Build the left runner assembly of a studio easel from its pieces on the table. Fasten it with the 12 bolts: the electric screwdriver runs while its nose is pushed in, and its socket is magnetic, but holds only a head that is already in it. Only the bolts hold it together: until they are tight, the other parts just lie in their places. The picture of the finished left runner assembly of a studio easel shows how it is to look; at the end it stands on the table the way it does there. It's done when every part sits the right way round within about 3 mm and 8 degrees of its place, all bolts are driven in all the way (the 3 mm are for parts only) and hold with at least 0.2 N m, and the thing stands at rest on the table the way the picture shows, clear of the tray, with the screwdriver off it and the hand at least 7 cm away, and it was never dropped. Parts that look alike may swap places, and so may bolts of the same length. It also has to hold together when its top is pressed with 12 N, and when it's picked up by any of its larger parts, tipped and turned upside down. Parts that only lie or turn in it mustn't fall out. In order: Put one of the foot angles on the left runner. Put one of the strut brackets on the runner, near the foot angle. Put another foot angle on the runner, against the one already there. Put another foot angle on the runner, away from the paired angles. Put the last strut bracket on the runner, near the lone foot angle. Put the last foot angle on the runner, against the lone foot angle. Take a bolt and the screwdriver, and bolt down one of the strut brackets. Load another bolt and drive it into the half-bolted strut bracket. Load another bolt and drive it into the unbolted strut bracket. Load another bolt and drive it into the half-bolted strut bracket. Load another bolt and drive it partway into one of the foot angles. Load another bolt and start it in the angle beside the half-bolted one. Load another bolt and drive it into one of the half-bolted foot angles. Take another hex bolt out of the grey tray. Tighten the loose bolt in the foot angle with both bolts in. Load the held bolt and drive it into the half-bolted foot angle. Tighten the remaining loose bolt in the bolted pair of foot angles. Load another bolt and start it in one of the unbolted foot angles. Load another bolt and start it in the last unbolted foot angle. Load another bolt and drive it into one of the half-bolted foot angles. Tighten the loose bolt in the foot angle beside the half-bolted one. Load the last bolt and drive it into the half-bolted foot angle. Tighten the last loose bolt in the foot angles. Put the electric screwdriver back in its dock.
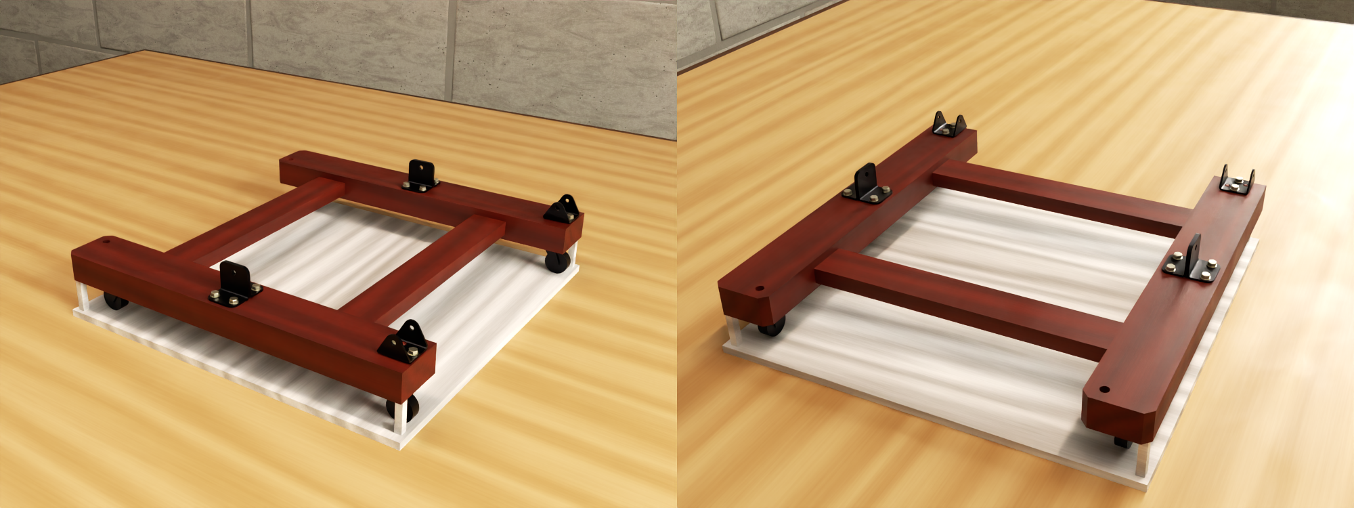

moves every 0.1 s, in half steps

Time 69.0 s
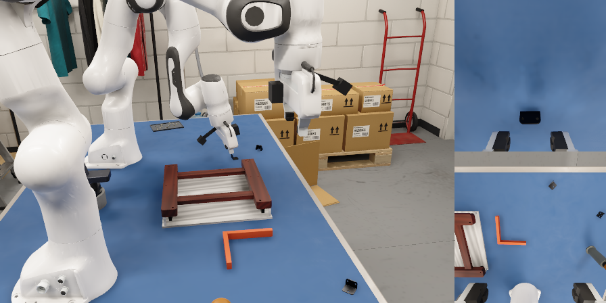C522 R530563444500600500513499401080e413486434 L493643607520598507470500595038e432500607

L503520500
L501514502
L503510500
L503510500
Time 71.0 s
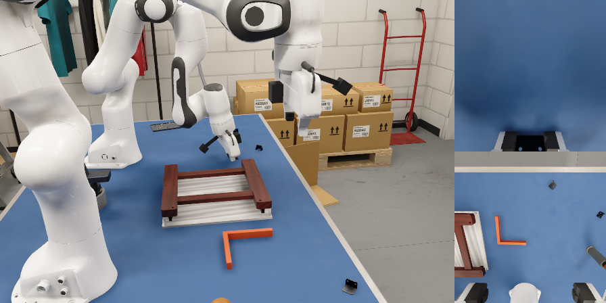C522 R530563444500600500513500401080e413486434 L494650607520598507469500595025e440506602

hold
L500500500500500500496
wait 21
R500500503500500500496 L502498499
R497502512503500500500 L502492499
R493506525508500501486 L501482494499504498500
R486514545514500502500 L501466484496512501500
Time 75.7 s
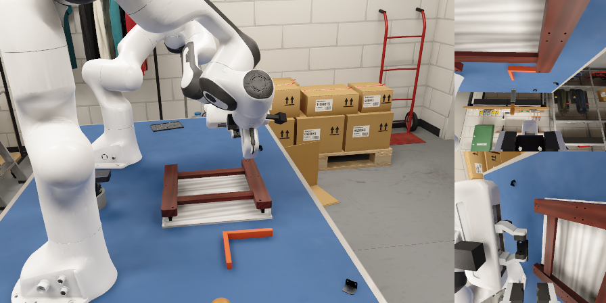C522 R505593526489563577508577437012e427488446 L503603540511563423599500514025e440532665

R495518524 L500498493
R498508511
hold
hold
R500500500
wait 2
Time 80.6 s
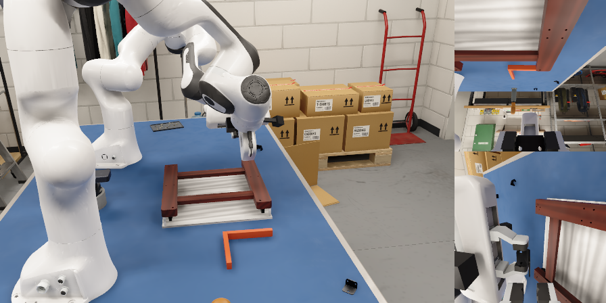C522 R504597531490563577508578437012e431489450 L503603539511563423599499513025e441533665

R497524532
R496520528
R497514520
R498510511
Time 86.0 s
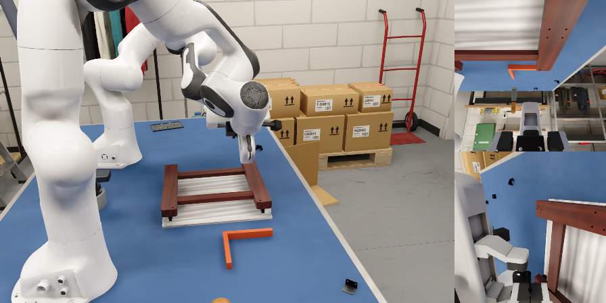C522 R504602537489564576508577437001e435492454 L503603539511563423599499513039e441533665

hold
hold
hold
L499496506
L498490514
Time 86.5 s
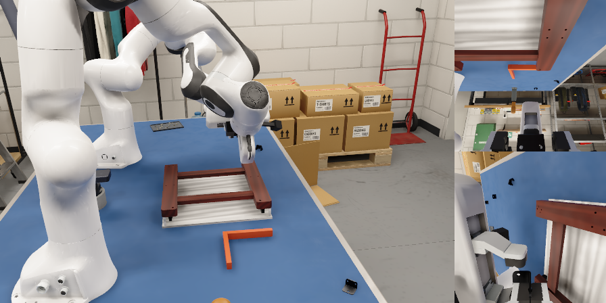C522 R504602537489564576508577437001e435492454 L503603540511563423599499513041e441533666

L499480526
L498476531
L501480532
L506490528504502499500
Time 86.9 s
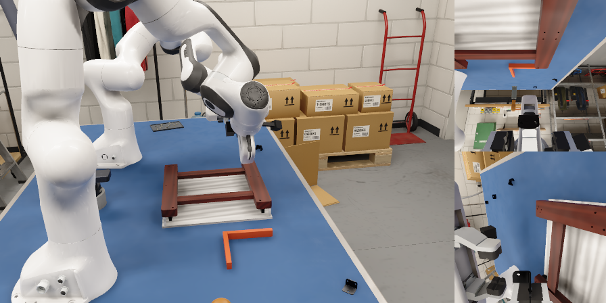C522 R504602537489564576508577437001e435492454 L503599546511563423599499513041e435534671

L519506529508506497500e491510514
L531522532514508495503
R501498494500500497500 L544538540520510493500
R504498489498496494500 L553544548526512491500
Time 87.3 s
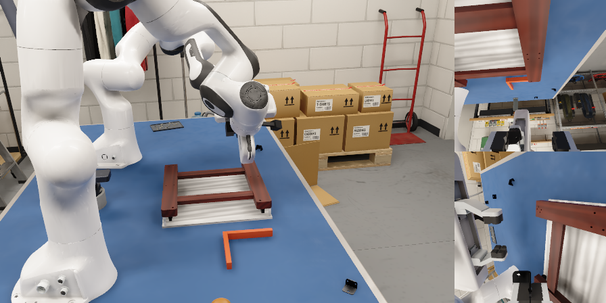C522 R504601536490564576509577437001e435491454 L510604554509571430600493506041e434534672

R508504487492488486500 L556548558527512493500
R510512487485480476500 L554548562528514491497
R510522493477468465500 L547546570528514491500e505498494
R512530499474458457500 L537542577528514491493
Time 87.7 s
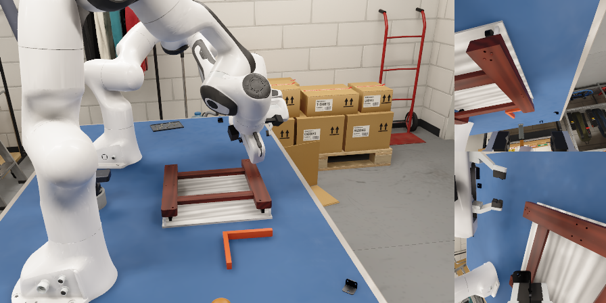C522 R506605534491575565536564432001e435492455 L521614568507583445599487493037e437534670

R509534506471450457500 L529538586527514493500
R509536506469448458500 L523534588528516494500
R510536507467444459500 L518532591526516495500
R509538506467442465500 L512530590526518495500
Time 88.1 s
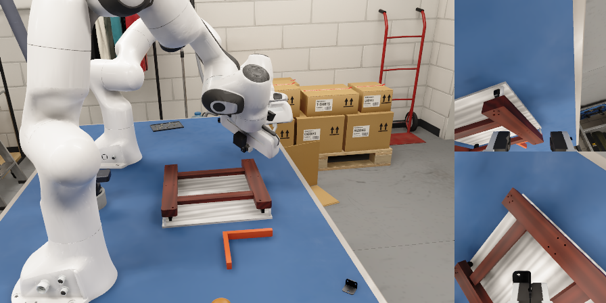C522 R508612535494590543577532445001e439494460 L526622587505592461596485478037e435532670

R509536506466440471500 L506530592528518497503
R511536504467440472500 L501528592528518497500
R510536503466438478500 L497526594526516498500e484484502
R508536504467438482500 L494524596527516500496
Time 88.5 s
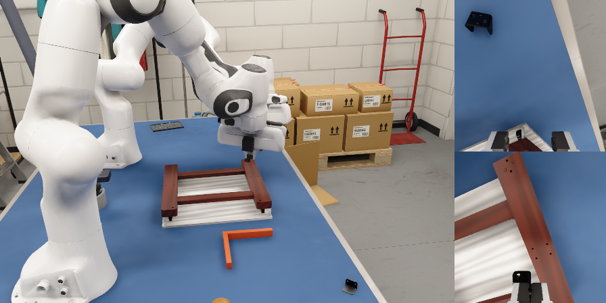C522 R510620536497599516598506482001e442498466 L526628607503598479592489463040e432528670

R510534503470446487500 L487524594527518500500
R507532502476458491500 L483522587526518501500e484484499
R505524504484474495500 L483526577521514502500
R501516504490486497500 L490528560518512501500
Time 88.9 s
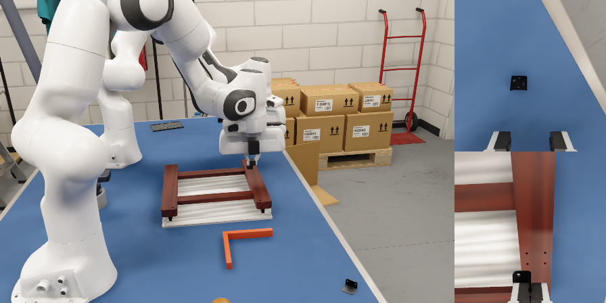C522 R512626537501600500600499509001e445503472 L523633625501600496587497451036e429525671

L496524538511508502500
R500502500500498500500 L499518518506504501500
hold
L500502500
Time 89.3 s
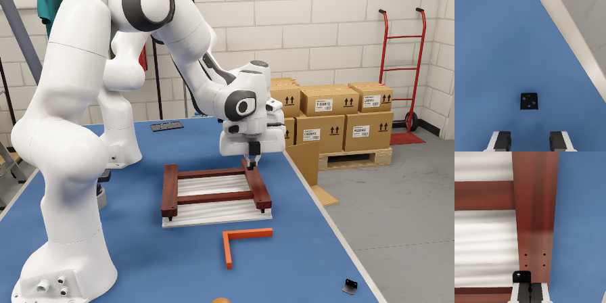C522 R512627537501600499599499511001e445503473 L523636629501600500585499448036e429526670

L500500500
hold
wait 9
R500504500
R497510500
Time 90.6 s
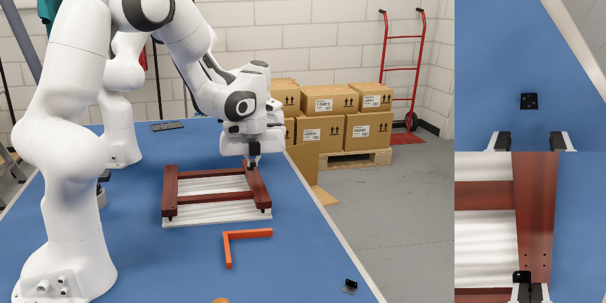C522 R512627537501600499599499511001e445503473 L522636629501600500585499448036e429526670

R497520500498498501500e501508514
R497528500
R497530500500498500500
R499520498
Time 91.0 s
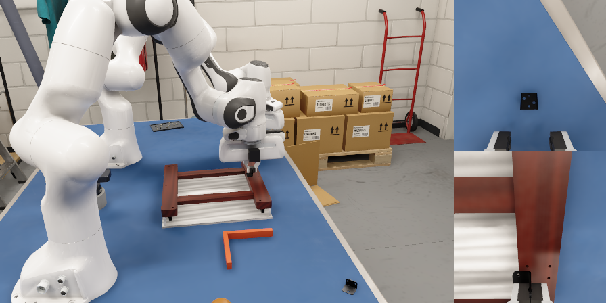C522 R511632537500600499599500512001e446506476 L522636629500600500585499448036e429526670

R498512501
R500506500
R500504500
R500504500
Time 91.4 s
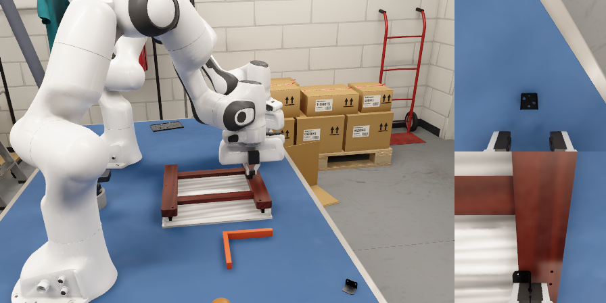C522 R511634537500600499599500512001e447507477 L522636629501600500585499448036e429526670

hold
R500504500
hold
hold
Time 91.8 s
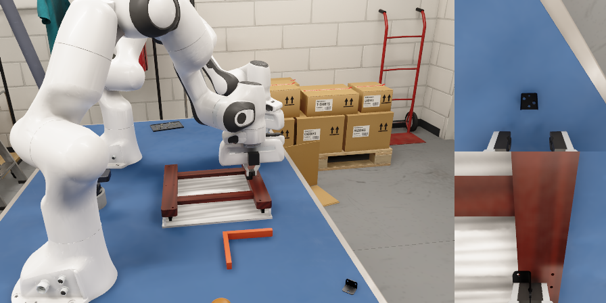C522 R511635537500600499599500512001e447507477 L522636629501600500585499448036e429526670

R500500500500500500514
R500500500500500500508
hold
hold
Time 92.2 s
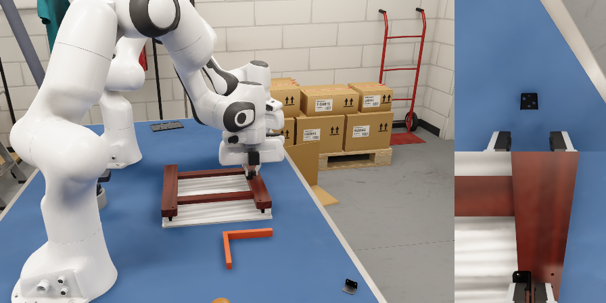C522 R511635537500600499599500512007e447507477 L522636629501600500585499448036e429526670

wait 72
L500506500
L500512500500498500500
L497524500
L497530500
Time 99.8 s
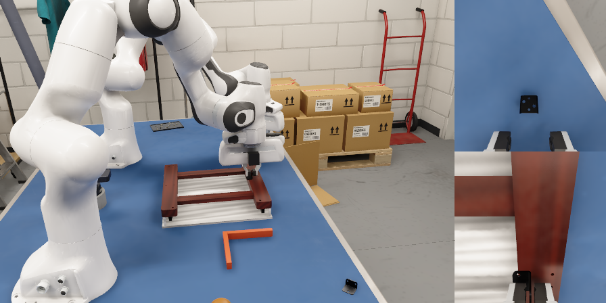C522 R511635537500600499599500512007e447507477 L522639629500600500586499449036e430527670

L498532497
L500524497500498500500
L500516500
L500510500
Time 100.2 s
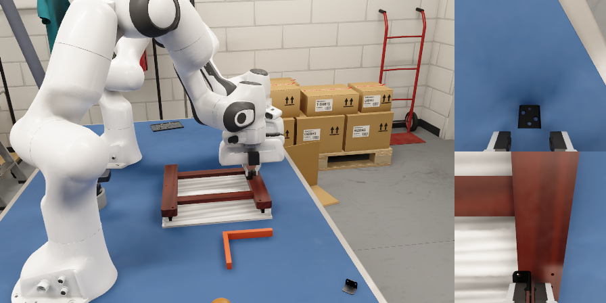C522 R511635537500600499599500512007e447507477 L522644628500600500586500450036e432530671

L499508498e501508504
L500508500
L500508503
L500508500
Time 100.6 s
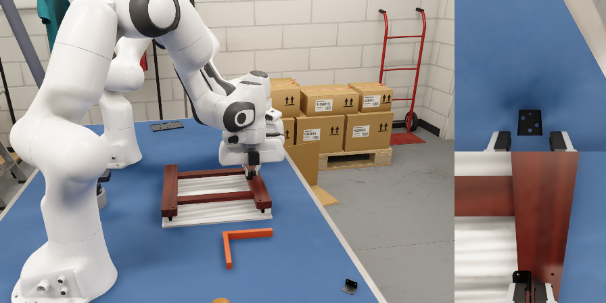C522 R511635537500600499599500512007e447507477 L522646628500600500586500450036e433531671

L500508500
L500508500
hold
hold
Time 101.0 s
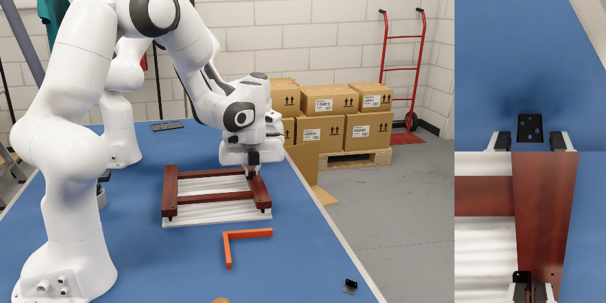C522 R511635537500600499599500512007e447507477 L522648628500600500586500449036e434532671

L500500500500500500484
hold
hold
hold
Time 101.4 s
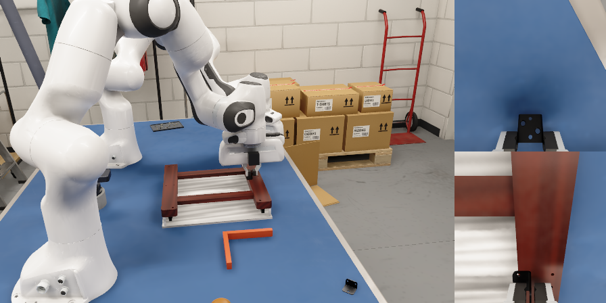C522 R511635537500600499599500512007e447507477 L522648628500600500586500449023e434532671

hold
L500500500500500500496
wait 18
R500498500 L500498500
R500492500 L500492500
R502486499 L499484496
R500478500 L498472484496498498500
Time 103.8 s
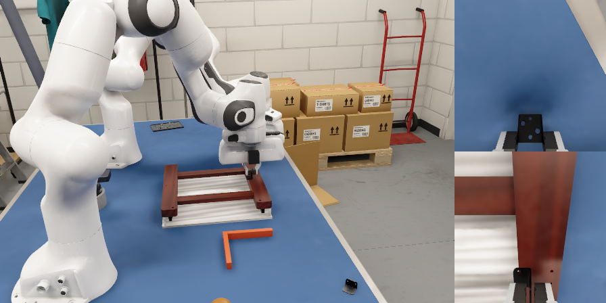C522 R511633537500600499599500512007e447506476 L522646628500600500586500450023e433531671

R499474498 L496460471492494499500
R498474497506500501500 L492454456484490499500
R498476491512500503509 L487456442479488498500e478496514
R498468487528498504500 L487462435476486498500
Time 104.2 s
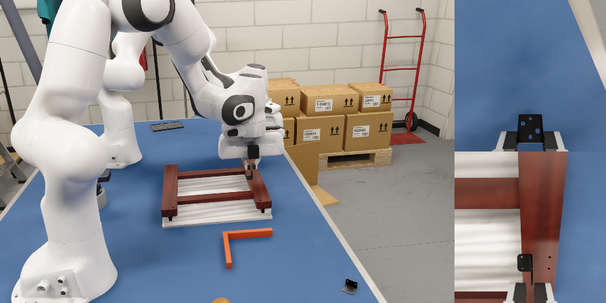C522 R511628536500600503599500512007e445503472 L520637619502599490589493456023e429528672

R496456481542498506520 L486466431476486501500
R495448469553500508500 L488468430476486501500
R492442466559502509511e489466421 L488470434476488501500
R493438463559502509500 L488472437477488502500
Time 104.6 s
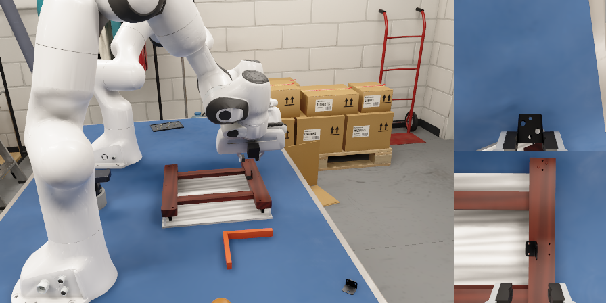C522 R509618530495592538599500513034e443496458 L517630605504596473594487467023e427528674

R493434463562500509500 L487474435478488501500
R491432467563498511500 L487474432478488501500
R489436476562500509500 L486472431475488503500e500522513
R489444488553500508500 L486470431474488505500
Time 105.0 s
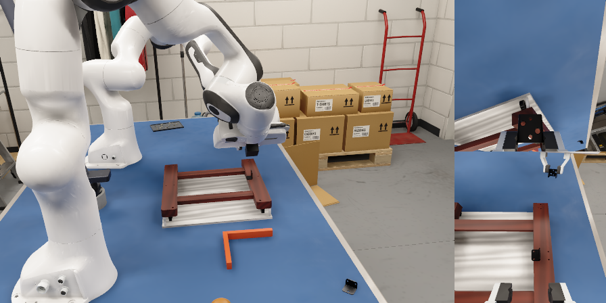C522 R507604523491567574599499513034e436490448 L514624590506591458596484479023e426531676

R488462504540500507505 L487470428474488505500
R491478514526498505500 L487470425475488503500
R491494519512498503497 L486470423474488505500
R496500515 L486470423474488505500
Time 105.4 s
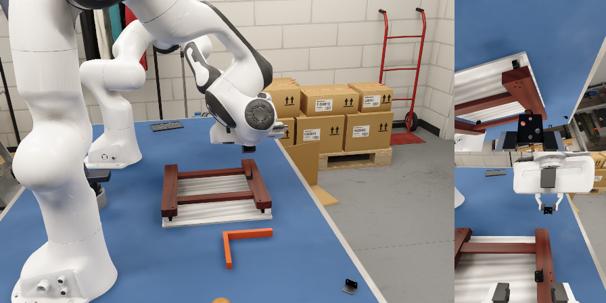C522 R505599525489551586599499513038e435490447 L511618575508582443598484491023e428535676

R497502510 L485470426474488505500
R500502503 L483468426475488506500
L484468427473490507500
L484468427473490507500
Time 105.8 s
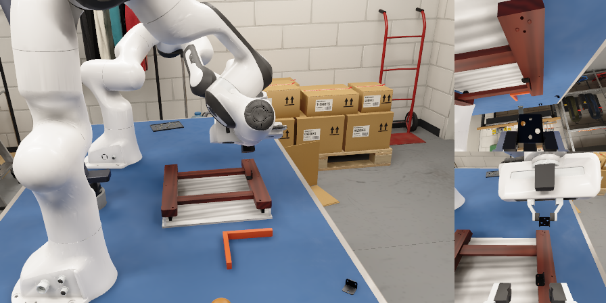C522 R505599526489550586599500513036e436490447 L508611559510570429599489502023e433539675

L485468429473490507500
L485468429475492506500
L487470432476492508500
L490474443479494505500
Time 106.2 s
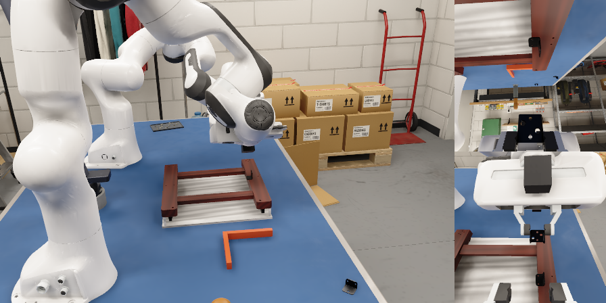C522 R505599526489550586599500513036e435490447 L505604544511556418599496511023e439543672

L493482460485496503500
L495492476490498503500
L497496490
hold
